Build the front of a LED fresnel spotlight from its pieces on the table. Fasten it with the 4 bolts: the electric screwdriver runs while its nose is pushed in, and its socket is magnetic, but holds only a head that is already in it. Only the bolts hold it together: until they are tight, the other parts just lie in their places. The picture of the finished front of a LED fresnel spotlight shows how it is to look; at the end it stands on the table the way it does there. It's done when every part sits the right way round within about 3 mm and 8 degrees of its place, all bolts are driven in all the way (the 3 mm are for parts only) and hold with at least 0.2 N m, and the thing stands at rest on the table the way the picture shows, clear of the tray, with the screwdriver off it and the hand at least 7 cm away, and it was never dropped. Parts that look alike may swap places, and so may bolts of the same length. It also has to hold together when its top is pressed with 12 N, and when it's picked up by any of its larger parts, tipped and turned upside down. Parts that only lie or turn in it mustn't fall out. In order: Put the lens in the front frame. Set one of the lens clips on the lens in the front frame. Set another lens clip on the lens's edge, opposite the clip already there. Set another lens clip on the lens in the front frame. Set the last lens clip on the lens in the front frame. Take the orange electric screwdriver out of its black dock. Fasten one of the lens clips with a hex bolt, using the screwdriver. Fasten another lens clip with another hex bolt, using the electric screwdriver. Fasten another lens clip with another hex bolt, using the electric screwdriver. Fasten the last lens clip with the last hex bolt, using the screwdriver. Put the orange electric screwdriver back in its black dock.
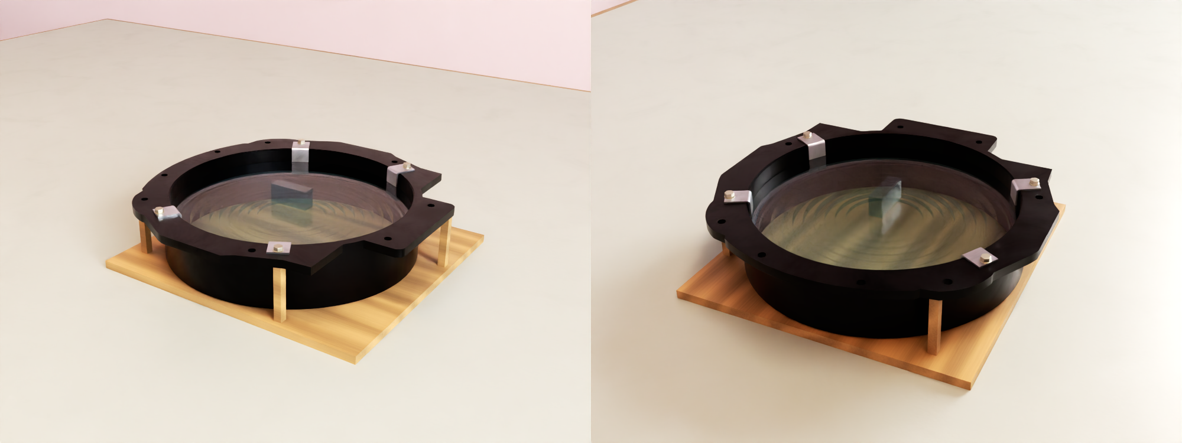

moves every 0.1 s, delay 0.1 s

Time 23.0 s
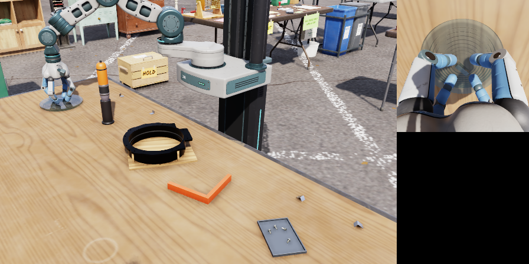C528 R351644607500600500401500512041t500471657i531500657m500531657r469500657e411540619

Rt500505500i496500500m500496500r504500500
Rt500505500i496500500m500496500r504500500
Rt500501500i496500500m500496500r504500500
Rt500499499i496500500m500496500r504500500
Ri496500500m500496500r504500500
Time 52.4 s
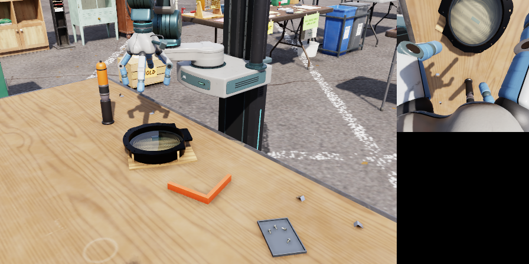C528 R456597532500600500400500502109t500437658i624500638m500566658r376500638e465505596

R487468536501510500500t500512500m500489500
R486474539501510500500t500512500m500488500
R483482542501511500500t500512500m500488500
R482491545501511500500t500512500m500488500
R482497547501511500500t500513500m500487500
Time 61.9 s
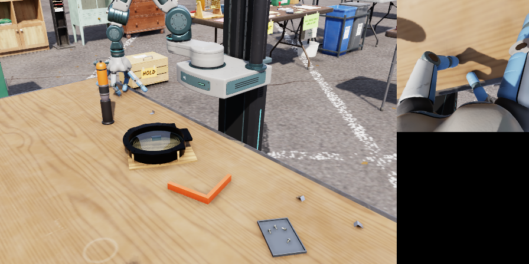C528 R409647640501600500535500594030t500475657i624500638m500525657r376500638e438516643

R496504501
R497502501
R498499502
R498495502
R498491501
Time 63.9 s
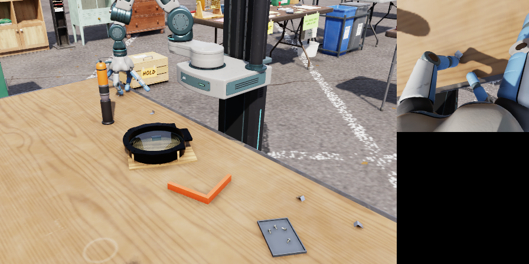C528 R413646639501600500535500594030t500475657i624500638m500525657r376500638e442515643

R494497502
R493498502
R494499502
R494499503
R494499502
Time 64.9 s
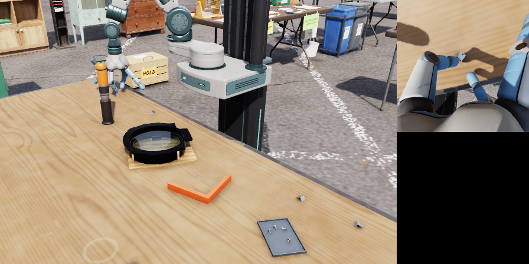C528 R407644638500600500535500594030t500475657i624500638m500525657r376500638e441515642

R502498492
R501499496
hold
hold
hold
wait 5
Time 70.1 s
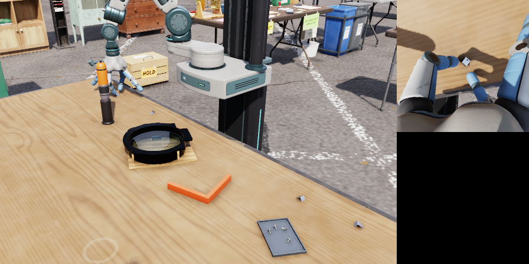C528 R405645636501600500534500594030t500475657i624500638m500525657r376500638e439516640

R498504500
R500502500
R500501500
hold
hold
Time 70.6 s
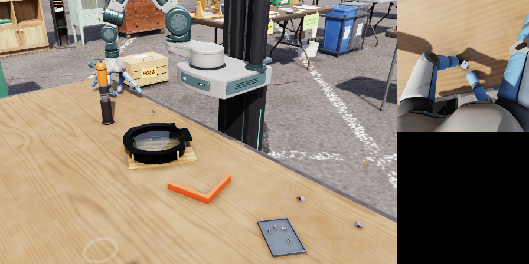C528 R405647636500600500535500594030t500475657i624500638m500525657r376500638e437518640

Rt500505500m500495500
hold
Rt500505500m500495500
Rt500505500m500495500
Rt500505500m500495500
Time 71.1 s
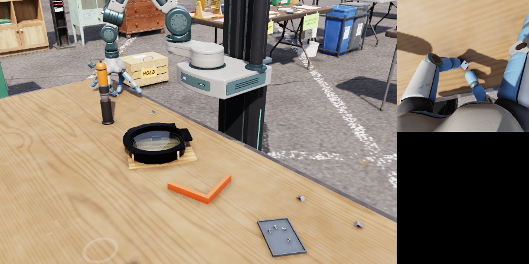C528 R404647636500600500535500594020t500481657i624500638m500520658r376500638e437518640

Rt500505500m500495500
Rt500505500m500495500
Rt500505500m500495500
Rt500505500m500495500
Rt500505497i499500501m500492496
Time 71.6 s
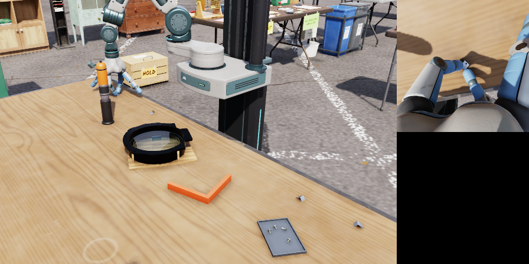C528 R404647636500600500535500594006t500488658i624500638m500513658r376500638e437518640

Ri498500502m500492495r502500501
Rt500506497i497500502m500490495r502500502
Ri497500502r504500503
Rt500505499i497500503m500493497r505500504
Rt500505498i496500504m500491496r505500504
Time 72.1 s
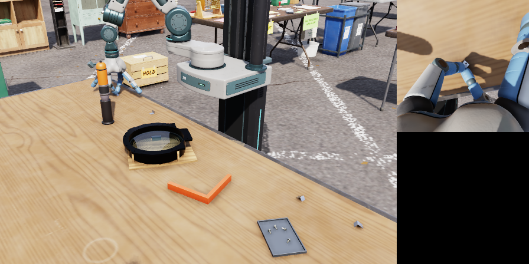C528 R404647636500600500535500594000t500493656i621500641m500508656r379500641e437517640

Rt500506497i495500504m500490495r504500504
Ri497500502m500489494r504500503
Rt500507496m500488493
Rt500508495i497500502m500487492
Rm500486491r502500501
Rt500509495i496500503m500485491r502500502
Rt500510494m500484490r502500502
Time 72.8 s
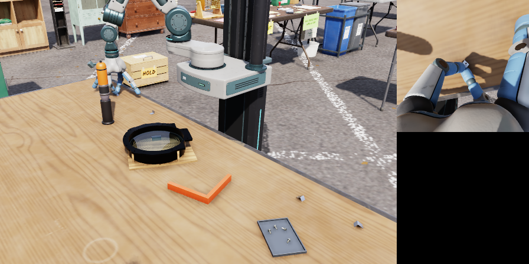C528 R404647636500600500535500594000t500493656i615500646m500508656r386500646e437517640

Rt500511494i497500502m500483489r502500502
Rt500512493m500481488r501500501
Rm500480487
Rt500513492i498500501m500479486r498500498
Rt500514491i498500502m500478485r497500497
Ri498500502m500477485
Rt500515490i498500501m500476483
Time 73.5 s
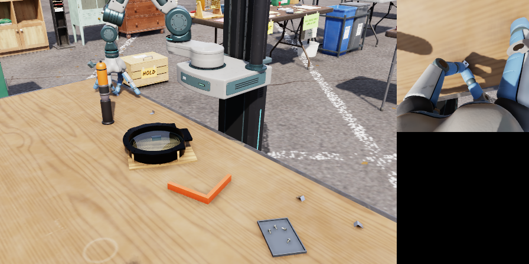C528 R404647636500600500535500594000t500493656i610500649m500507656r386500647e437517640

Rt500516490i499500500m500475483
Rt500517489i499500500m500474481r501500500
Ri498500501m500473481r501500501
Rt500518488m500472480r502500502
Ri497500502m500471479r505500503
Rt500519487m500471478r502500501
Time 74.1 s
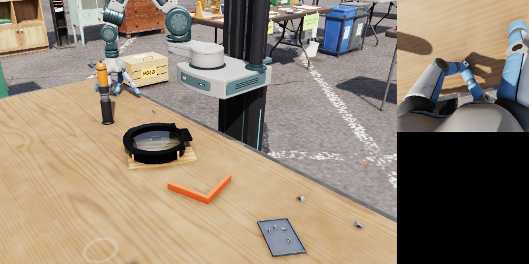C528 R404647636500600500535500594000t500493656i607500650m500507656r386500647e437517640

Rt500520486i498500502m500470476r502500501
Ri498500501m500469476r505500503
Rt500521485i498500501m500468474r506500504
Rt500522484m500467473r506500504
Ri498500501m500466472r505500502
Rt500523483i498500501m500465471r503500501
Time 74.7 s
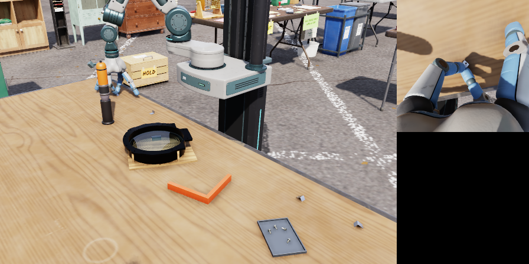C528 R404647636500600500535500594000t500493656i603500653m500507656r394500652e437517640

Rt500524483i497500501m500465470r503500501
Rt500524482m500464469r503500502
Rt500525481i498500501m500463468r503500502
Ri498500501m500462467r503500502
Rt500526480m500462466
Ri498500501r502500501
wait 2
Rr501500500
R500498500
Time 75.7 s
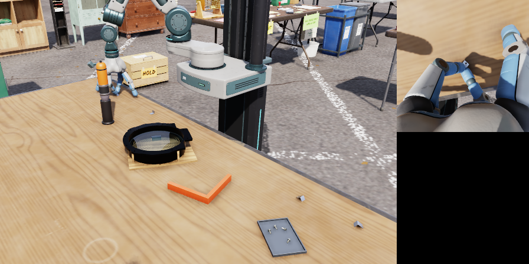C528 R404647636500600500535500594000t500493656i598500655m500507656r402500656e437517640

R501493500r501500500
R501485496500499500500
R502476491500497500500
R504468485500494500500e527484499
R506462480500492500500
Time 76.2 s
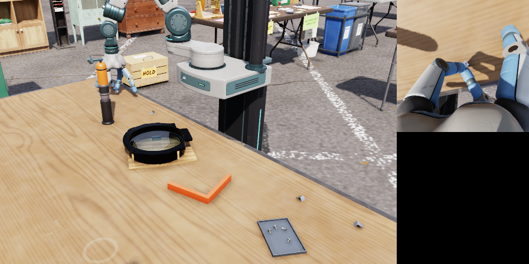C528 R405641634500600500533500595000t500493656i598500655m500508656r403500656e442514640

R507459477500490499500
R507459474501489499500
R508457474501490499500
R510456475500490499500
R509456475500489499500
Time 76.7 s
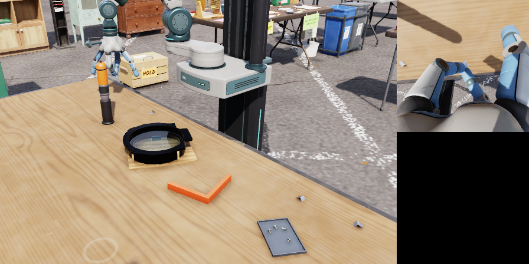C528 R408621623500600501517499599000t500493656i598500655m500508656r403500656e460505639

R509457476500489499500
R509457475500489499500
R509456475501489499500
R509456475501489499500
R508457475500490499500e504501502
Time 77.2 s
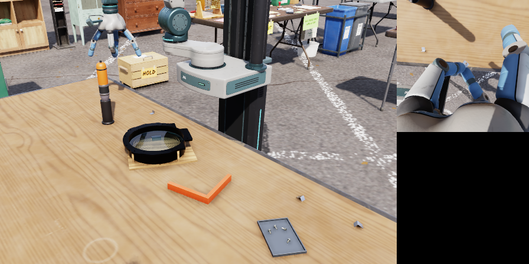C528 R414594609500600501495499600000t500493656i598500655m500508656r403500656e474503641

R507457474500489499500
R508458474501489499500
R509464468501489499500
R512473463500489498500
R514484459500490499500
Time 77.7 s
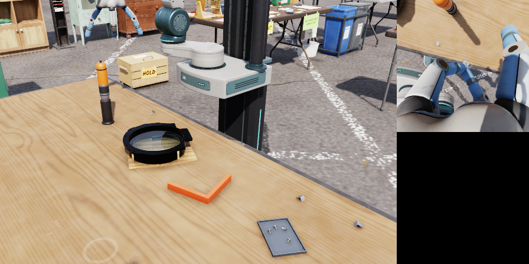C528 R419572595500600502475498597000t500493656i598500655m500508656r403500656e475504640

R515494455501490499500
R516499452501489499500
R516500452500489499500
R517500453500489500500
R517500452500489500500
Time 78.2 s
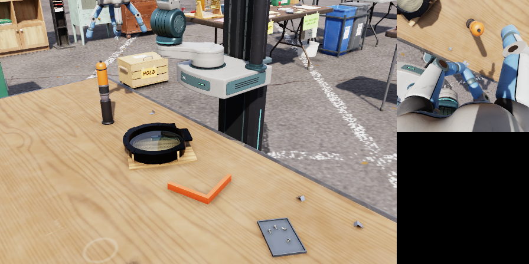C528 R428568571501600503457497590000t500493656i598500655m500508656r403500656e469503628

R518500451500490499500
R518499451499490499500
R518500452499489500500
R517501452500489500500
R516505454500490499500
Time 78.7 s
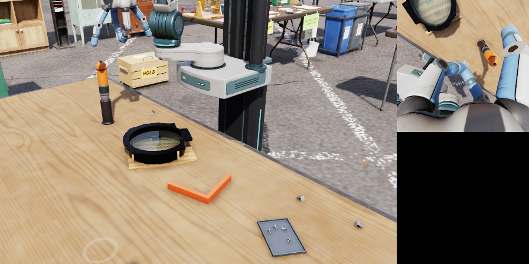C528 R438568545501600504439498580000t500493656i598500655m500508656r403500656e464504610

R514510456500490499500e494508464
R513520461499489500500
R511531465499489500500
R510536468499490500500
R510538469499490499500
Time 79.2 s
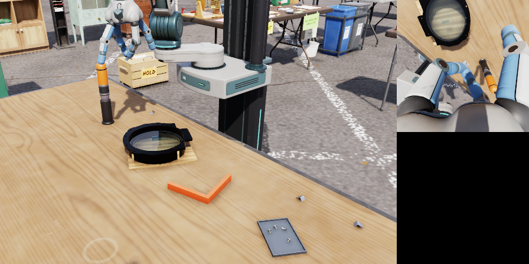C528 R445574524501600505426498567000t500493656i598500655m500508656r403500656e462508589

R511538471500489499500
R512539471500489500500
R511540471499490500500
R510541472499490499500
R509541472499490499500
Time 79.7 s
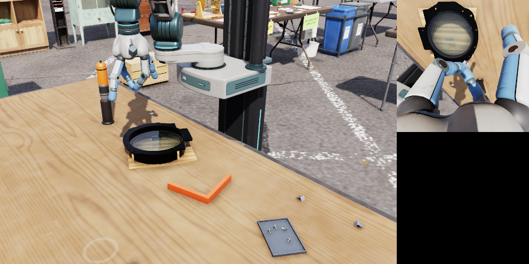C528 R452595507501600506414498551000t500493656i598500655m500508656r403500656e463515571

R509541472499489500500e501524469
R509540472499489500500
R507540473499490500500
R507537476499492500500
R506532483499494500500
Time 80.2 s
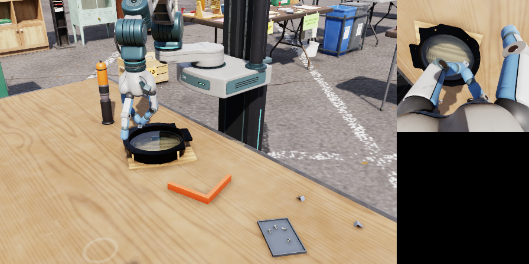C528 R457619491501600506405499532000t500493656i598500655m500508656r403500656e464527553

R503523491
R500515497499499500500
R500507500
hold
hold
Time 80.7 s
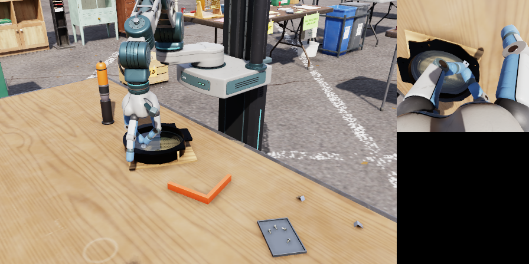C528 R459631486501600506404499526000t500493656i598500655m500508656r403500656e465534547

hold
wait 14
R500501500
R500504499
R500507498
R500508498
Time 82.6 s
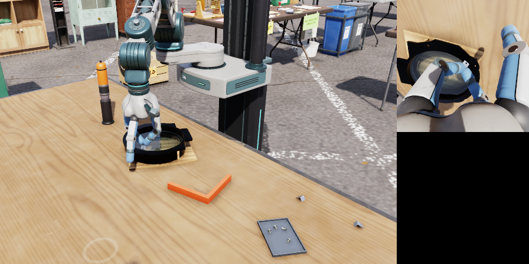C528 R459632486501600506404500526000t500493656i598500655m500508656r403500656e465534547

R500507499
R500505501
R500504501
R500505501
R500504500
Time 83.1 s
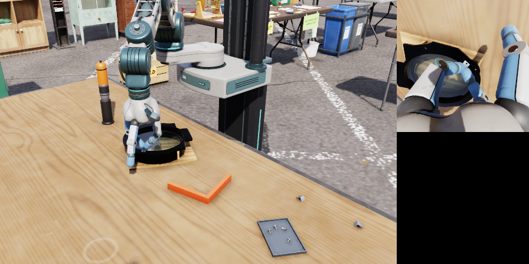C528 R459635486501600506404500526000t500493655i598500655m500507656r403500656e465535545

R500502500
hold
hold
hold
hold
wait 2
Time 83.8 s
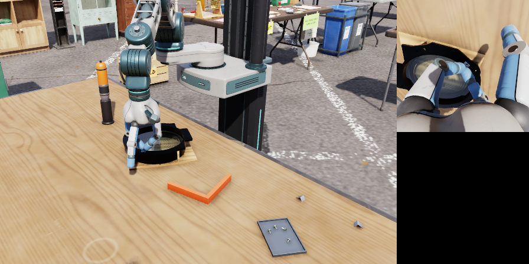C528 R459636486501600506404500526000t500494655i598500655m500507656r403500656e465536545

Rt500525481
Rt500516488i506500497m500473478r493500497
Rt500497498i515500491m500496494r482500490
Rt500484502i520500487m500515501r479500487
Rt500483503i518500488m500518503r483500488
Ri513500490r488500490
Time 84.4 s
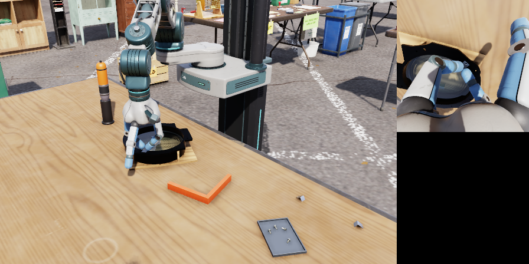C528 R459636486501600506404500526009t500484656i614500646m500513655r385500646e465536545

hold
Rt500496501i504500497
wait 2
Rm500502500
R500500500t500497500
R500499501t500497501
R500495501m500500501
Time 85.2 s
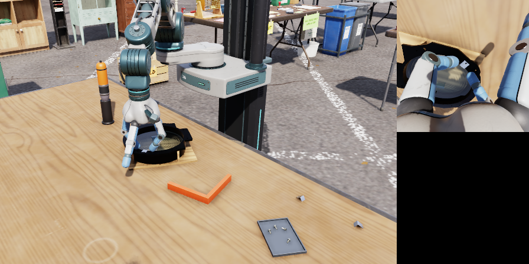C528 R459635486501600506404500527031t500475657i624500638m500525657r376500638e465536545

R500490502t500501500m500499500
R501486505
R502485508t500502500
R502488507
R501492506t500501500
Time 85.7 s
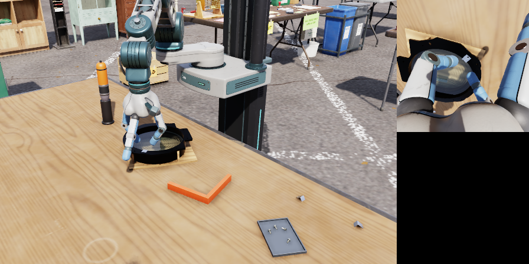C528 R460631487501600505404500526032t500474658i624500638m500525658r376500638e465532548

hold
R501499502
hold
R500500500
hold
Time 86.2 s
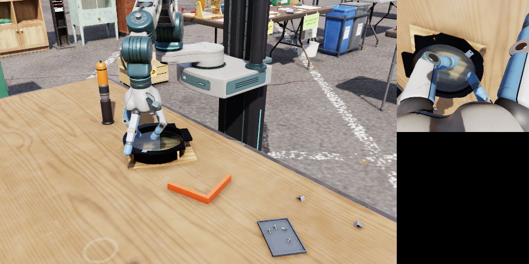C528 R460628489501600506404500526030t500475658i624500638m500525657r376500638e465530550

hold
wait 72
B499500500
B491500500
B479500500
B467500500
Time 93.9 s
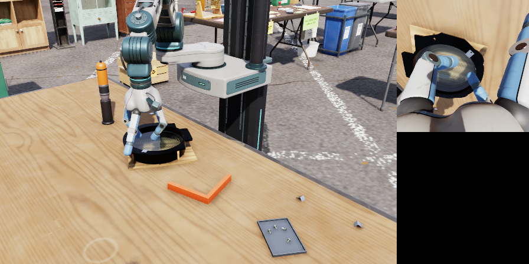C528 R461628490501600506404500527030t500475658i624500638m500525657r376500638e466530551

B456500500
B448500500
B442500500
B439500500
B440500499
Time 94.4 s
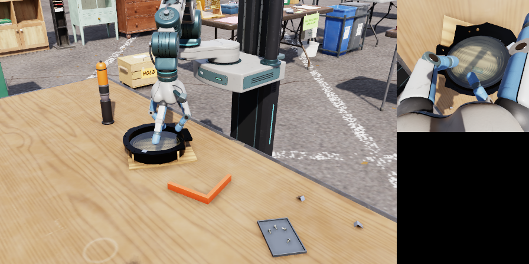C528 R478628505501600506404500527030t500475658i624500638m500525657r376500638e485530568

B443500499
B449500500
B457500500
B468500500
B480500500
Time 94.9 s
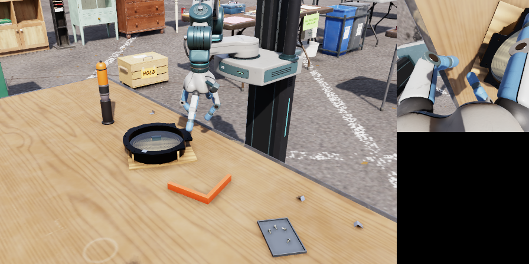C528 R503628527501600505404499527030t500475658i624500638m500525657r376500638e508530588

hold
R500501499 B499500504
R504500497500499499500 B501500510
R511499496500498500500 B501500518
R515500494500497500500 B500500525
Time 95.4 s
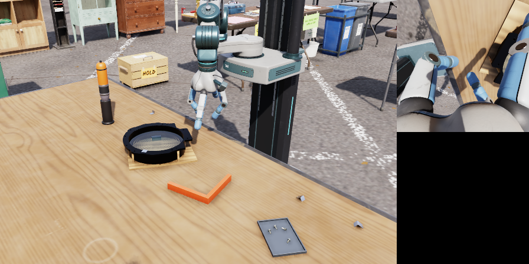C528 R509628529501600505403500525030t500475658i624500638m500525657r376500638e513530590

R515501494500497500500 B500500531
R515500495500497500500 B500500537
R515499496500497500500 B500500543
R514499497500497500500 B500500548
R514500497500497500500 B500500553
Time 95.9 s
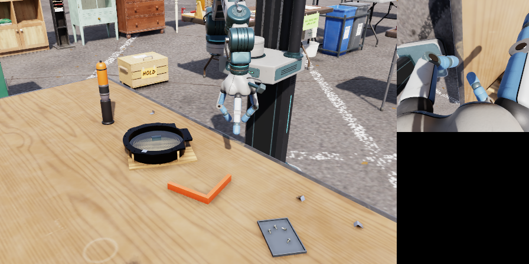C528 R535628521500600506400500507030t500475658i624500638m500525657r376500638e528531582

R513500498500498500500 B500500559
R513500499500498500500 B500500564
R512500500500498500500e506504500 B500500567
R510500500500498500500 B500500571
R509500500500498500500 B500500574
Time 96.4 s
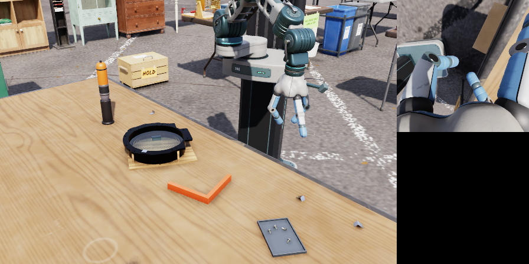C528 R578628518499600506402500479030t500475658i624500638m500525657r376500638e553532575

R509499501 B500500577
R507500502500499500500 B500500579
R506500502499498500500 B500500581
R505500502 B500500582
R504500502 B500500583
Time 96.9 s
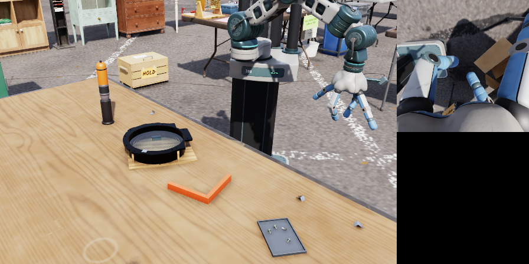C528 R626628530497600505414500448030t500475658i624500638m500525657r376500638e584532576

B500500583
B500500582
R499499500 B500500580
R498499499 B500500578
R497500498 B500500576
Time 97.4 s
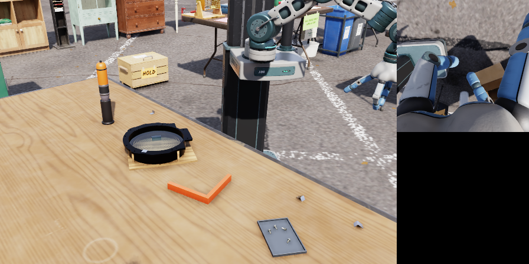C528 R664628553496600503433500426030t500475658i624500638m500525657r376500638e613532586

R496500497500501500500 B500500574
R496500496 B500500570
R495500494500501500500 B500500566
R494500492500502500500 B500500562
R494500491500502500500 B500500557
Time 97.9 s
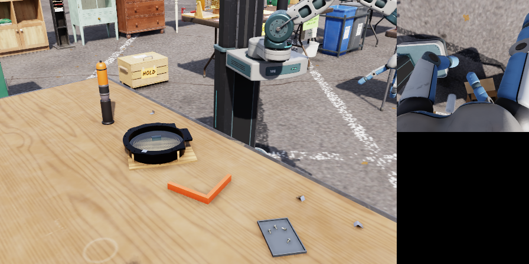C528 R693628587495600502458500409030t500475658i624500638m500525657r376500638e633532601

R494500491500502500500 B500500551
R494500489501503500500 B500500546
R494499488501503500500 B500500540
R494499488500502500500 B500500534
R494500488500502500500 B500500528
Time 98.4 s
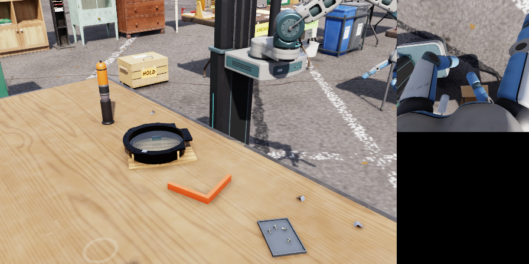C528 R704628607494600502471500404030t500475658i624500638m500525657r376500638e643532612

R494500487500503500500 B500500521
R493500485500503500500 B500500514
R493500484500503500500 B500500508
R493500485500503500500 B503500503
R494500488500503500500 B515500500
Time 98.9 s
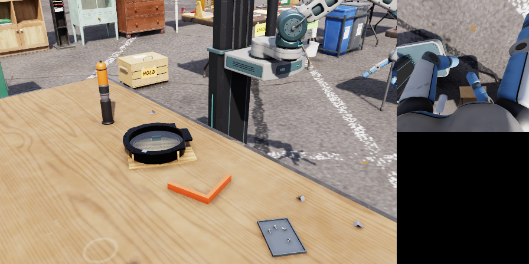C528 R706628610494600501474500403030t500475658i624500638m500525657r376500638e645531614

R496500490500502500500 B530500499
R500502492 B542500499
R500501497 B548500499
B548500500
B541500500
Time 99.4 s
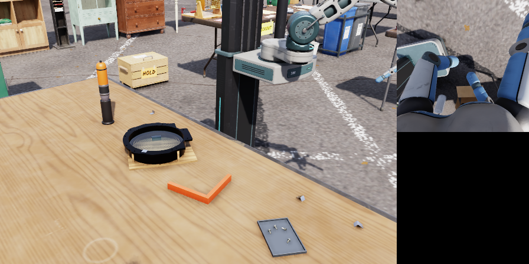C528 R715628592495600501471500404030t500475658i624500638m500525657r376500638e654530599

B528500500
B512500500
R498498501 B503500497
R497499498500501500500 B502500491
R496501490500502500500 B505500483
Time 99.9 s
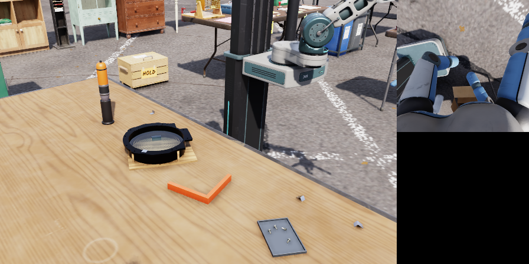C528 R723628582494600502471500404030t500475658i624500638m500525657r376500638e662530589

R494501485500503500500 B507500476
R492499485500504500500 B509499469
R492499486500503500500 B511499463
R492500487500503500500 B513499459
R493501489 B515499454
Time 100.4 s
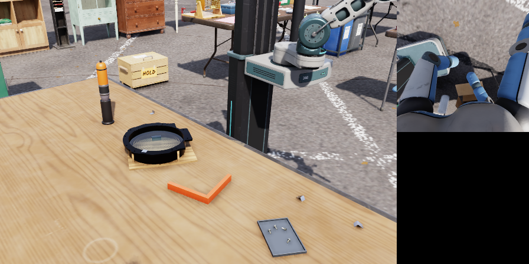C528 R715628559495600502457500410030t500475658i624500638m500525657r376500638e656529575

R492500490500502500500 B516499448
R491500489500503500500e491502494 B518499443
R491500490500503499500 B520499438
R491500491500502499500 B521498434
R492501493500502500500 B522498430
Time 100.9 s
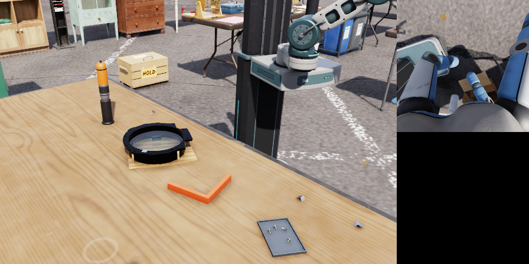C528 R694628521496600503435500424030t500475658i624500638m500525657r376500638e641530551

R492500494500502500500 B523498428
R494500496 B524498426
R495499497500501500500 B524498423
R495499498500502500500 B525498421
R494500498 B526498420
